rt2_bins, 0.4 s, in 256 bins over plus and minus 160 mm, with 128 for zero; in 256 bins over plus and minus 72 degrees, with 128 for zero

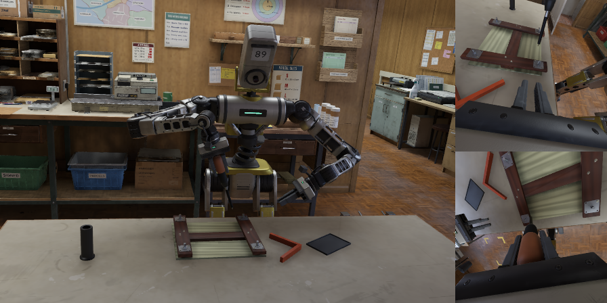R 349 -156 992, 0 33 -94, 0 -94 -33, 34. L 366 90 877, -3 -82 -57, -100 3 0, 15. Base. Camera 1874 -374 1515, -95 15 -28, 14 99 6

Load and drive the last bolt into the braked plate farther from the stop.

0 116 60 123 107 128 128 198 128 128 128 128 128 128 220 128 128 128
